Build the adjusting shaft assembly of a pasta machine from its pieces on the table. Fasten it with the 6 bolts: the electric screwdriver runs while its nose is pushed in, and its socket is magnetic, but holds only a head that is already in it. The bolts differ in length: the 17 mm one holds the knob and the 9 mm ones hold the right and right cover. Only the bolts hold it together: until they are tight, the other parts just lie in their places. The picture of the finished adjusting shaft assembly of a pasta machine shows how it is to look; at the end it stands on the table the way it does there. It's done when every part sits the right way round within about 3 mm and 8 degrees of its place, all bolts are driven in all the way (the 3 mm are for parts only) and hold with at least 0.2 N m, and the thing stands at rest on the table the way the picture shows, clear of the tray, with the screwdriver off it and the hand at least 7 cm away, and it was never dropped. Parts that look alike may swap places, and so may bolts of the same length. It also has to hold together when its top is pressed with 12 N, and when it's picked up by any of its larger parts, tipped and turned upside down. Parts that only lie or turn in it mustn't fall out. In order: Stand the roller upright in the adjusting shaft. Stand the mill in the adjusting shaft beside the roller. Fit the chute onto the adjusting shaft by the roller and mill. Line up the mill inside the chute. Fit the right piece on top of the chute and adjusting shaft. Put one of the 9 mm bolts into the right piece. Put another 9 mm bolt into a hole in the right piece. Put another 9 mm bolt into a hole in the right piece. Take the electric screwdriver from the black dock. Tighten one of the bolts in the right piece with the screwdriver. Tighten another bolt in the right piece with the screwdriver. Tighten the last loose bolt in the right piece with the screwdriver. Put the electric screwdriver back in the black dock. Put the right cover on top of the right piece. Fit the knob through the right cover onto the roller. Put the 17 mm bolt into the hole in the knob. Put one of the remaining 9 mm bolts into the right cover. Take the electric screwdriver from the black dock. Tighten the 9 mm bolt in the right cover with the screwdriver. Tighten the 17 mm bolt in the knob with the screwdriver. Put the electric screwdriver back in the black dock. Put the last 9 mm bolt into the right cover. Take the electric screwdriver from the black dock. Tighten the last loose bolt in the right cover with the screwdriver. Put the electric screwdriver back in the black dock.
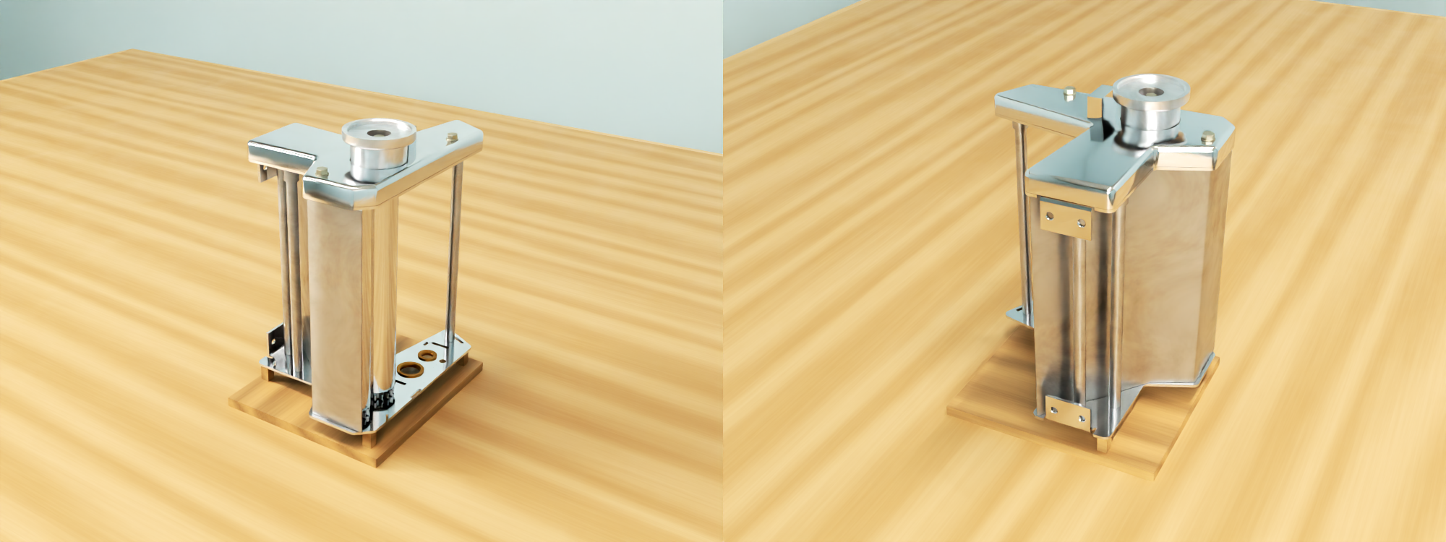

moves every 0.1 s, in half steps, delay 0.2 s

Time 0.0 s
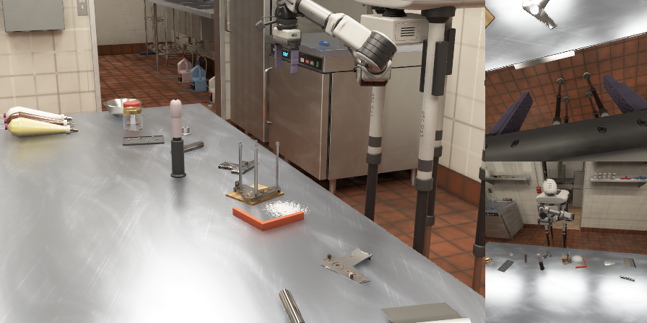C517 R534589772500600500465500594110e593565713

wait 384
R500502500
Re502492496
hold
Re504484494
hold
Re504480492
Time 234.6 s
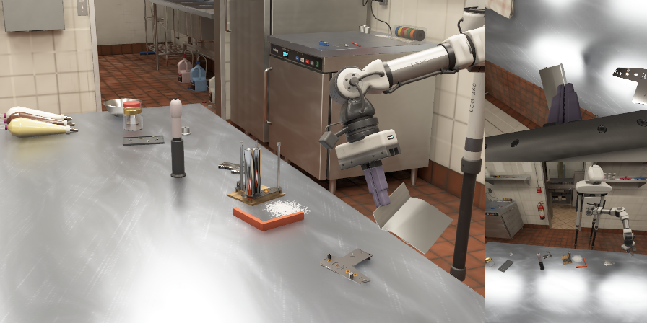C517 R564611538527591468431541560000e633541584

R452496608538464507500
R452500610538464507500
R454500612540464507500
R456498610540464509500
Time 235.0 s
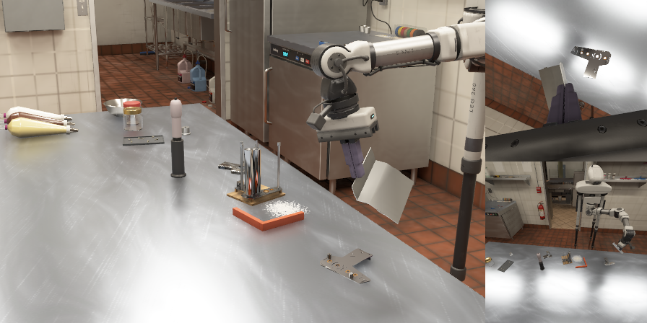C517 R555605559525597501416522549000e626542585

R452498610540462509500
R448498612540462509500
R446498610540464509500
R449494606540464509500
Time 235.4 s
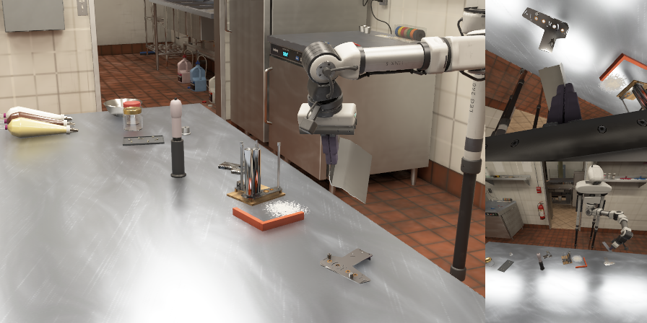C517 R545605583514593534404504528000e624549585

R449492604540462509500
R445492602540464509500e510544496
R443492602538466507500
R445492602538466507500
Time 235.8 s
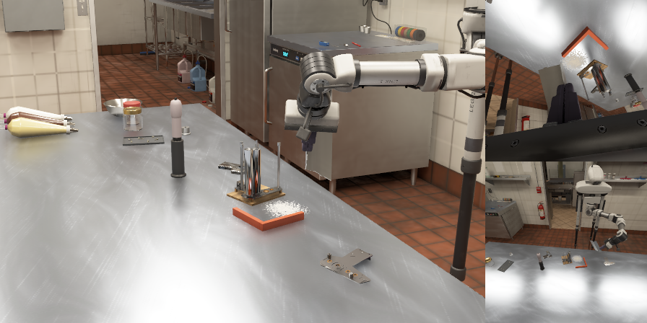C517 R534604605496580560400494501000e625559584

R445492600536466509500
R447492598534468509500
R447492600534470507500
R449494600532472507500
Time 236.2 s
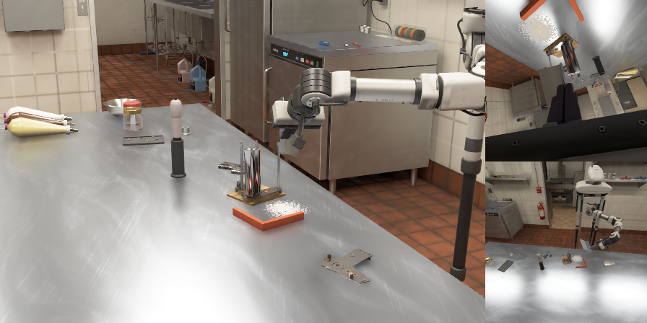C517 R522602627475561575404491475000e627569584

R449498598528474507500
R449502596526476505500e481538517
R455512588524478505500
R462524573520482505500
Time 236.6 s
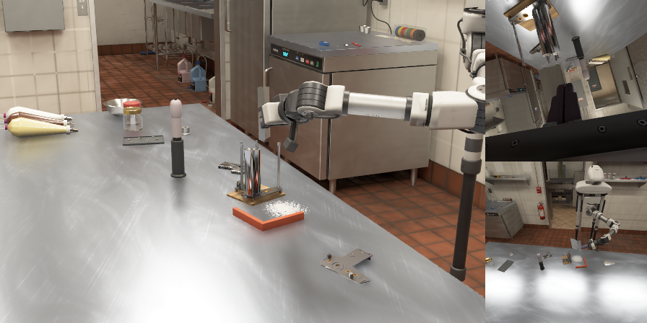C517 R511601648456542580411494454000e626579586

R474532549514488504500
R485532529508492502500
R494524512
hold
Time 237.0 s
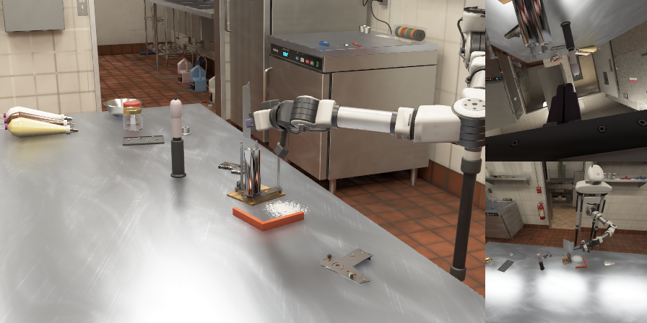C517 R503605663445529578418499443000e621587590

hold
R500500500502500500500
hold
hold
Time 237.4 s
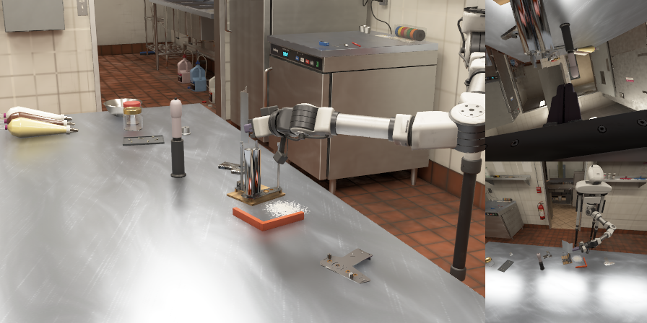C517 R502609664444528578419500441000e621590591

R500498500
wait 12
R500500500
R500510500502498502500
R500526502504498504500
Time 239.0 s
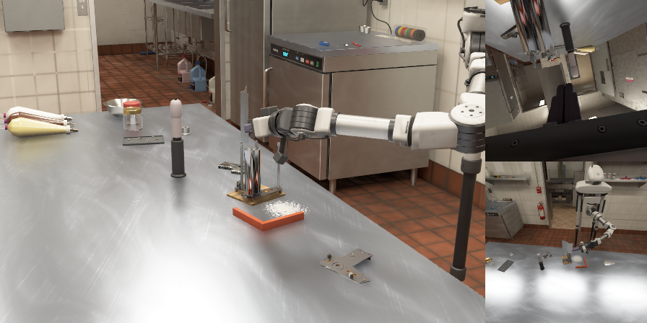C517 R502609664444528578419500441000e621590591

R500540502
R500546502
R500550500500498500500
R502554502
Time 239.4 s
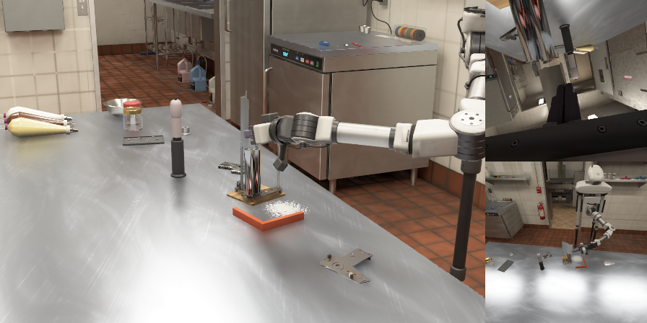C517 R502614665443526578420500441000e622595593

R502554500
R500552498
R500550498
R500550500
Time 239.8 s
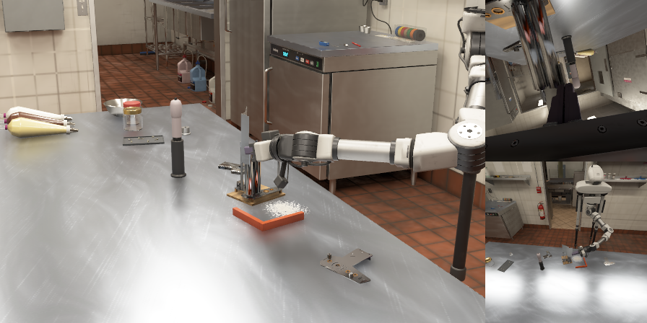C517 R502625665442526577420500440000e623602596

R500550500
R500548500
R500542500
R500534500
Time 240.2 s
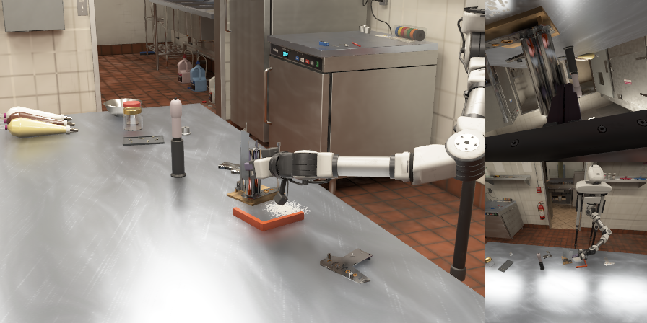C517 R502636665442526577420500440000e624609600

R500520500
hold
hold
hold
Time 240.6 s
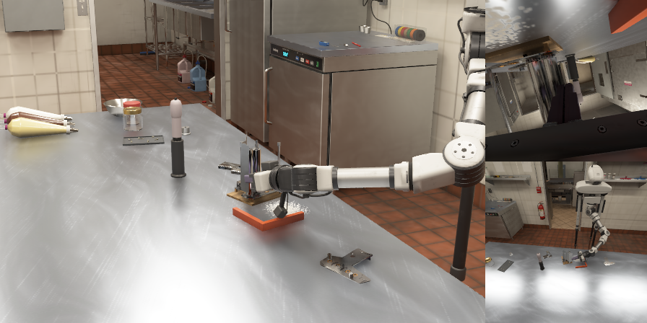C517 R502643665442526577420500440000e624613603

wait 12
R500500500
R500504500
R502506502
R502506502
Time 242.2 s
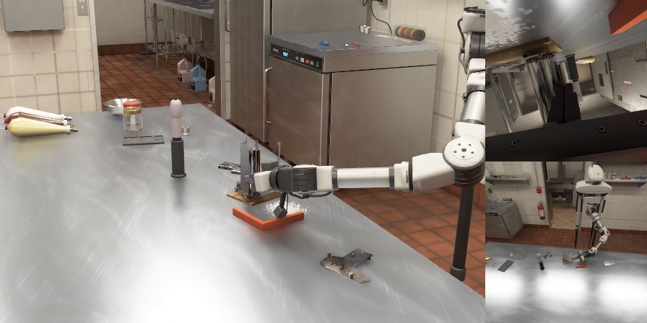C517 R502644665442526577420500440000e624613603

R502508502502498500500
R502508502502494500500
R504506502500492500500
R504506502500492500500
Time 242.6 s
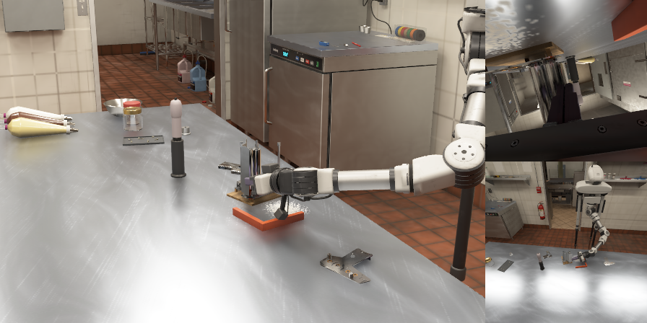C517 R502645665441525577421500439000e624614604

R504508502500494500500
R502508502
R500508500
R500510500
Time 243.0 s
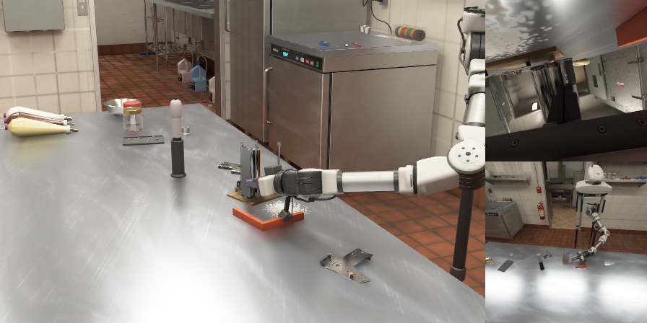C517 R503647665437526573424500435000e627615604

R500500500
R500498500
hold
hold
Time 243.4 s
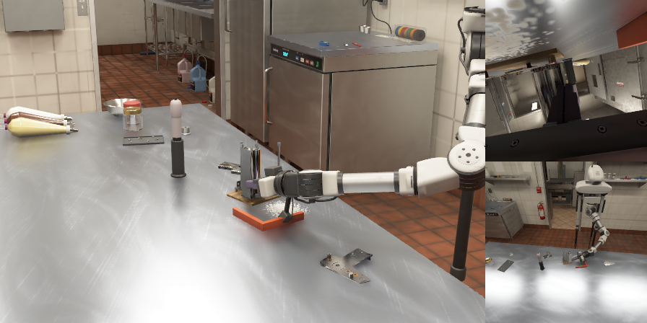C517 R503647665437526573424500435000e627616604

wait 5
R500498500
hold
R500500500
hold
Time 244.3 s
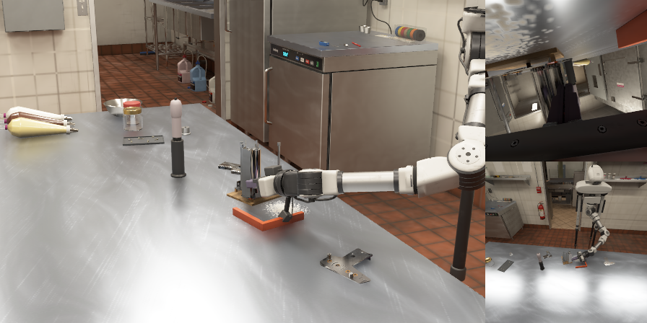C517 R503647665437526573424500435000e627615604

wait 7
R500500500
R500502500
hold
R500502500
hold
hold
hold
hold
hold
hold
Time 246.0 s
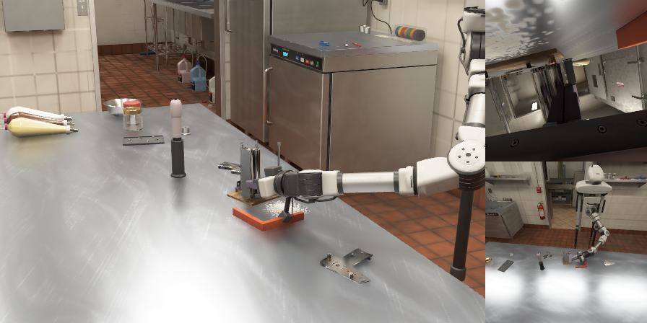C517 R503647665437526573424500435000e627616604

hold
R498502500500498500500
hold
R498500500
R500500500
R502500500
R504500500
hold
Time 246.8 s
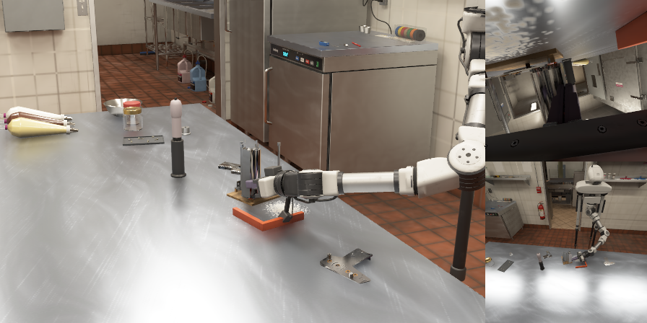C517 R503647665436526573425500434000e627616604

R502500502
R500500504
hold
R498500502
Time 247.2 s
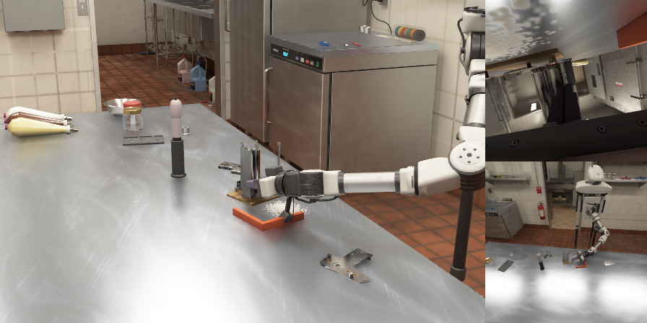C517 R503647665436526573425500434000e627616604

R498500502
R498500500
R498498498
hold
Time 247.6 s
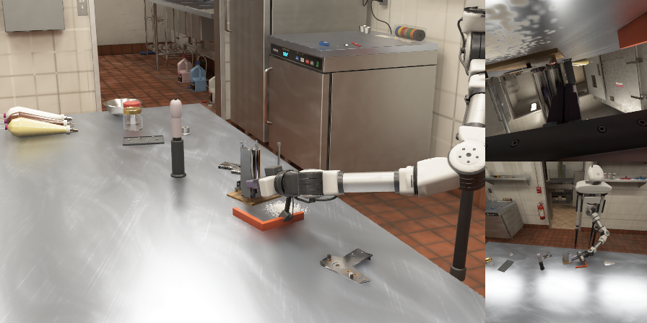C517 R503647666436526573425500434000e627616604

R500500498
hold
R502500500
R502500500
R502502500
hold
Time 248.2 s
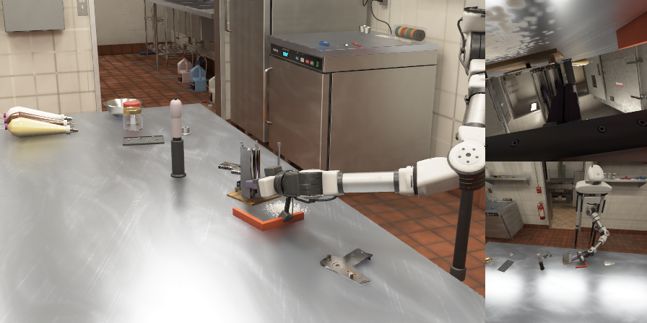C517 R503647665436526573425500434000e627616604

hold
R500500500
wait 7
Re509524518
hold
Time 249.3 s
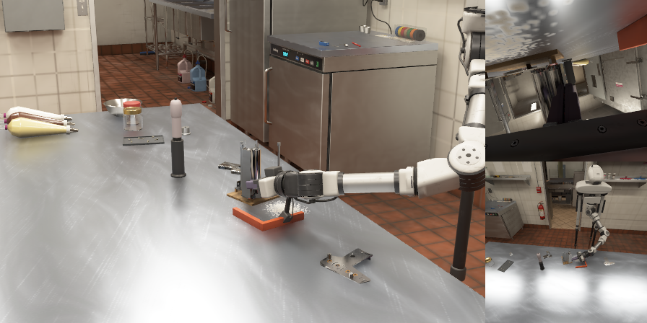C517 R503648666436526573425500434000e627616604

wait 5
R500502500
hold
hold
hold
hold
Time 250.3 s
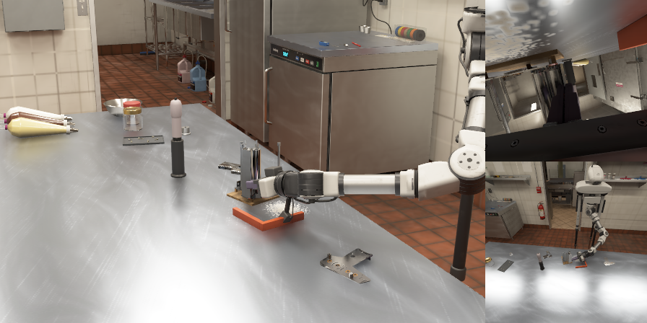C517 R503648666436525573425500434000e628619606

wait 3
R500502500500498498514
R500502500500498498507
R500502500500500500500
hold
hold
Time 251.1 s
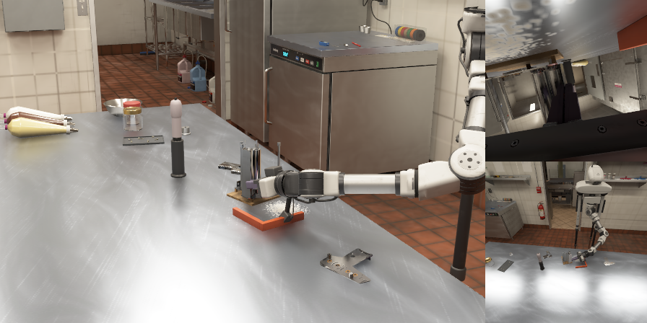C517 R503648666436526572425500434001e628619606

hold
hold
hold
hold
hold
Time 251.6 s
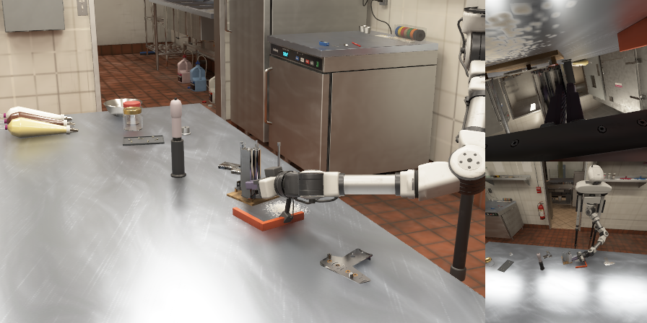C517 R503648666436526572425500434004e628619606

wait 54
R504498496
R512494486
R517480477494500496500
R517454481483500485500
R514436488471500473500e469358415
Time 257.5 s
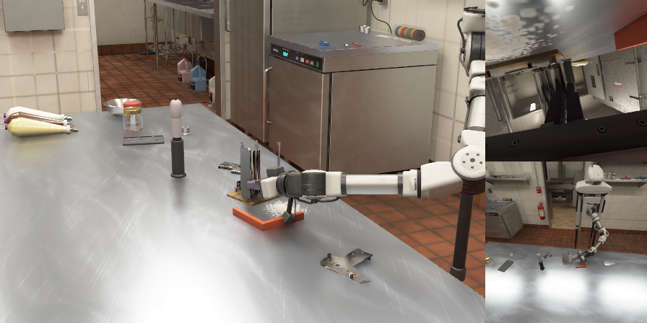C517 R504647664436526572425500434004e630619606

R512432494461500465500e446332430
R508432496455500461500e433330458
R504434496455500459500
R502438496455500457500
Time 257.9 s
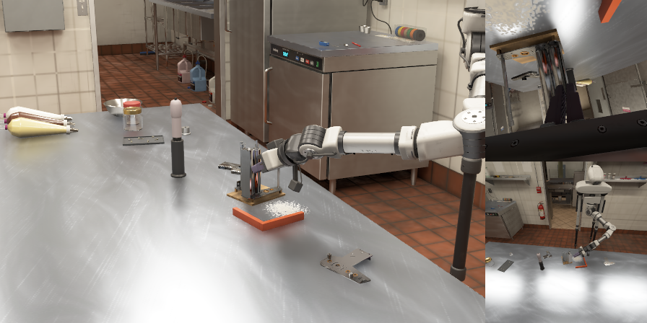C517 R507634661444555563425500434004e624593591

R502442498453500458500
R502442498453500458500
R502438498453500458500
R496444502455500459500
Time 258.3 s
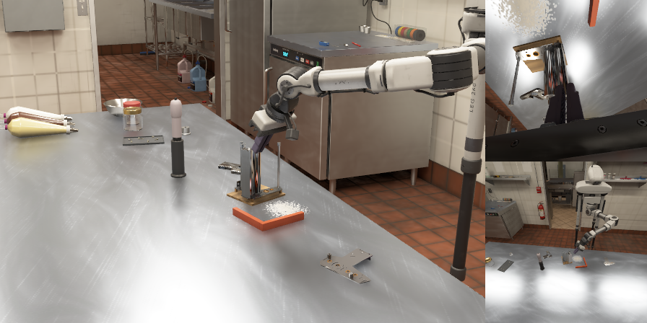C517 R508621660467586538425500434004e607558592

R486472514459500465500
R483500523467500471500
R487520518477500481500
R492524510488500488500
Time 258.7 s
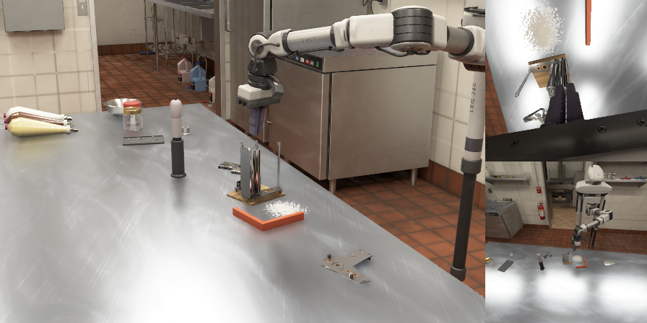C517 R506612662492599507425499434004e590540610

hold
R500506500
hold
hold
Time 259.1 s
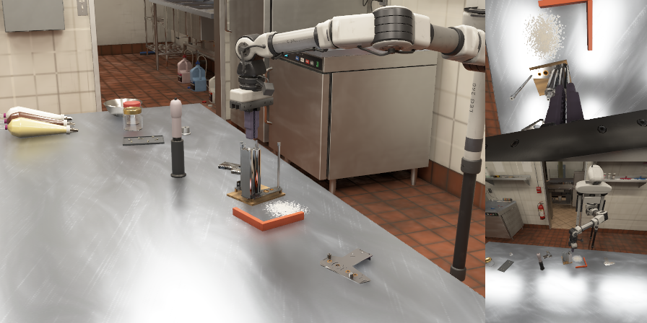C517 R505615664500600499425499434004e582540620

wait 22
R498502506500500500505
R497504516500500500505
R495508524500500500495
R495510528
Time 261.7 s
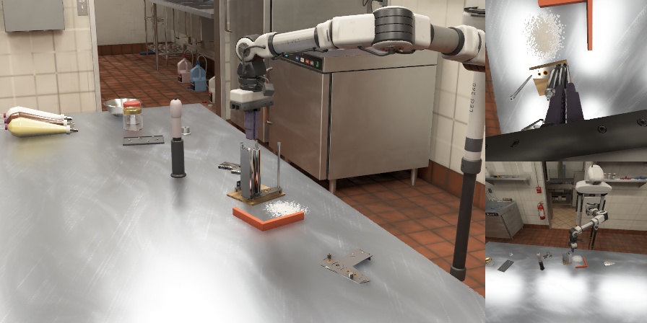C517 R505615664500600499425499434004e582540620

R495516524
R497522516
R498526508
R500526502
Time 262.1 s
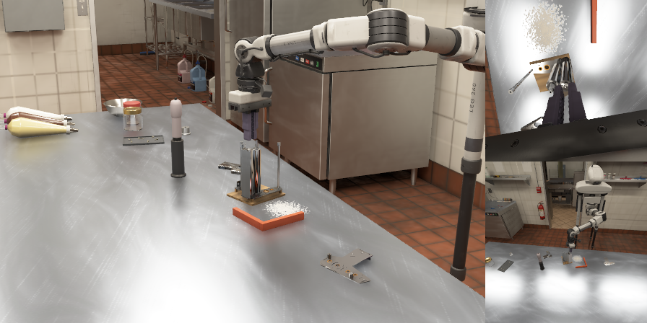C517 R504618670500600500425500434009e579542623

R500518500
R500508500
hold
hold
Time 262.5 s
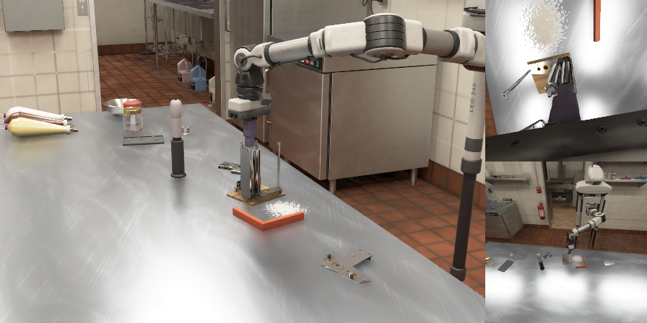C517 R503623671500600499425500434000e578545624

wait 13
R500502500
R500504500
R502506500
hold
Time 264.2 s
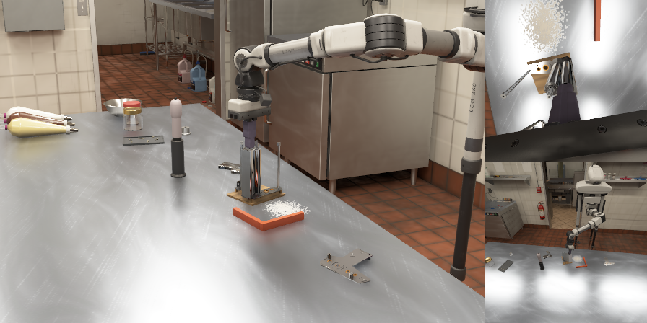C517 R503623671500600500425499434000e578545624

R500504498
R500504498502500500500
R500500500500500500500
hold
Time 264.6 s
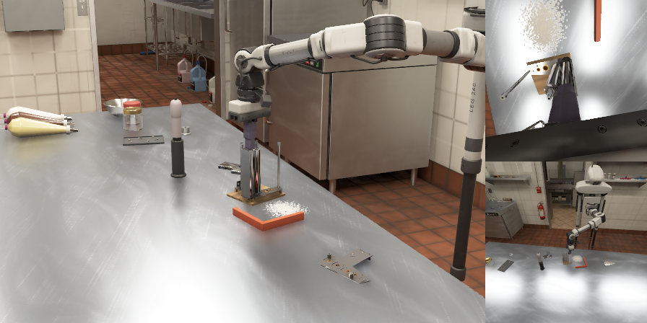C517 R504624670500600500425499434000e578545624

hold
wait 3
R500498500
hold
hold
